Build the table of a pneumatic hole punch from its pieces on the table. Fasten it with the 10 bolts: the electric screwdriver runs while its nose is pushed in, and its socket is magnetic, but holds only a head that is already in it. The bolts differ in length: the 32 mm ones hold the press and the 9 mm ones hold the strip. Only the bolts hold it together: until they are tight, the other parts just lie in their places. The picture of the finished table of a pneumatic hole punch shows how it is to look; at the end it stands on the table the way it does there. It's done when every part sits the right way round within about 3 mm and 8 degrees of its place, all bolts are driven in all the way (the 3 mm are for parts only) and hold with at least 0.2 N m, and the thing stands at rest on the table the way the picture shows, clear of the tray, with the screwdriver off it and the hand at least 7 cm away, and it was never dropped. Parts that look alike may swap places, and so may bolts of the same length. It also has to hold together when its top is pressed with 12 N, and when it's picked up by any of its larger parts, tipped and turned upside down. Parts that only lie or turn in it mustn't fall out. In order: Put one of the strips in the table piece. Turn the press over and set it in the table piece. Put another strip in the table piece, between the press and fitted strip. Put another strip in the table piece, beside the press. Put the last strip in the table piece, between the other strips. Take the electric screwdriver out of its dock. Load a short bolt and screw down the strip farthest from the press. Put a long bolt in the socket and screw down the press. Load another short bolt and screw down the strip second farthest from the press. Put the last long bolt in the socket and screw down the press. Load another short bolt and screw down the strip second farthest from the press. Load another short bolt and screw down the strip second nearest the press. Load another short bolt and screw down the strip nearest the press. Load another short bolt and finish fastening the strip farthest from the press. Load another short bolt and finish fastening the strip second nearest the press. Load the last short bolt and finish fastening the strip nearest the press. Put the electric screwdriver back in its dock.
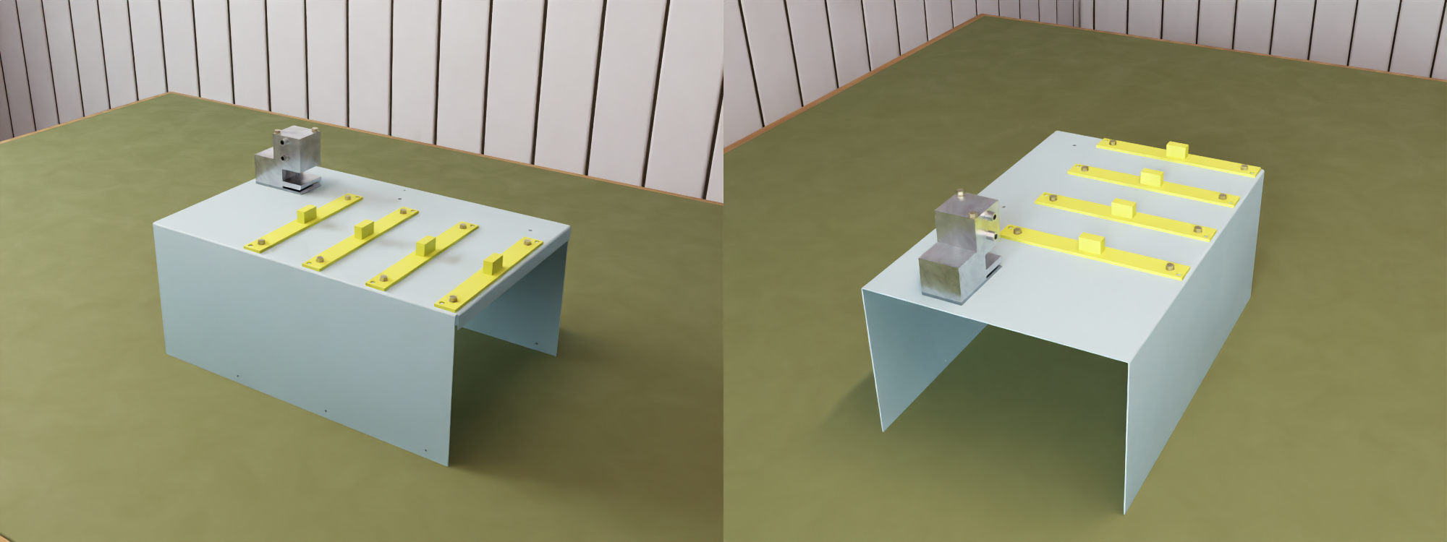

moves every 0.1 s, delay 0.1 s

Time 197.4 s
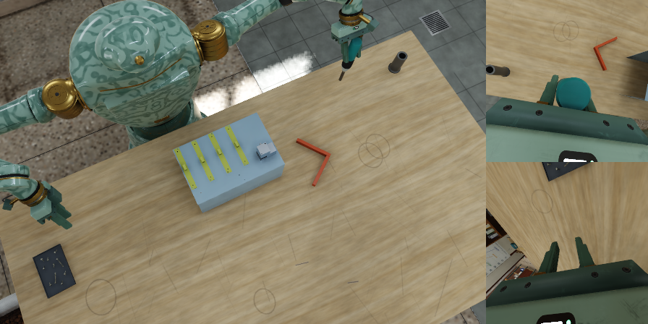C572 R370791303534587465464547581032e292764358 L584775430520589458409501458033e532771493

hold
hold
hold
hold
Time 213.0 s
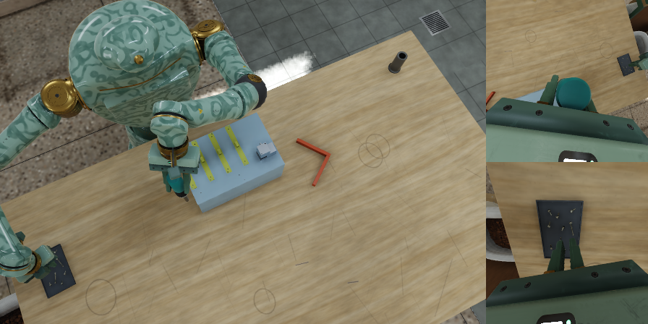C572 R346828273499600500577500564011e308774335 L458740313497588453400501509033e503735379

R495505500500526500500
R495506500500524500500
R496508500500521500500
R497511500500515500500
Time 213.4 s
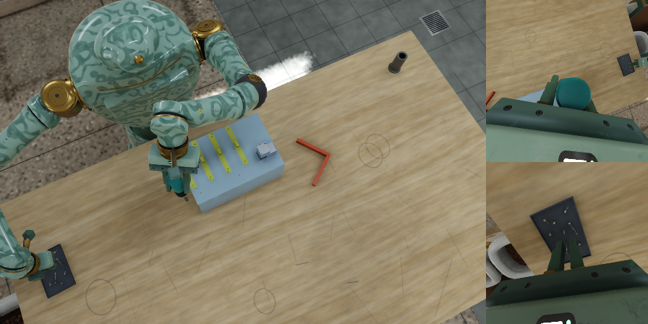C572 R344830272499600500595501531011e308775336 L458740313497588453400501509033e503735379

R498513500499509500500
R499511500499504500500
R500508501
R501504501
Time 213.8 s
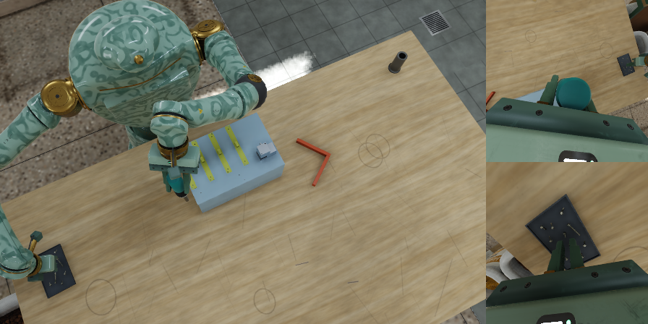C572 R343836272499600500599501515011e308776336 L458740313497588453400501509033e503735379

R500501501500500500500
hold
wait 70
R500501501
R499502501500501500500
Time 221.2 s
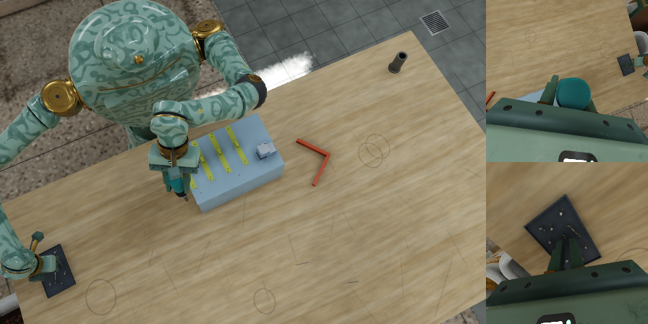C572 R343837272499600500599501515011e308776336 L458740313497588453400501509033e503735379

R498503501500502500500
R498504501
R499504501500501500500
R499504501
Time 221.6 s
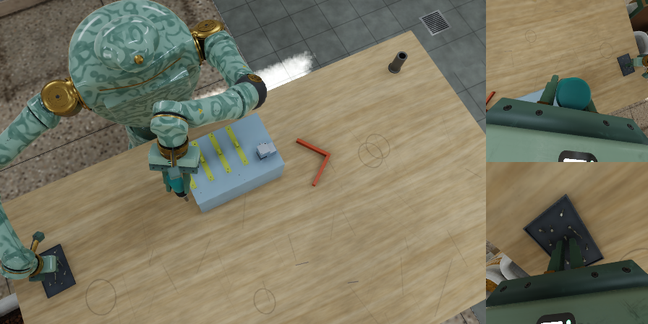C572 R342839272499600500599501513011e308777336 L458740313497588453400501509033e503735379

R499504501
R499503500
R500501500
R501501501
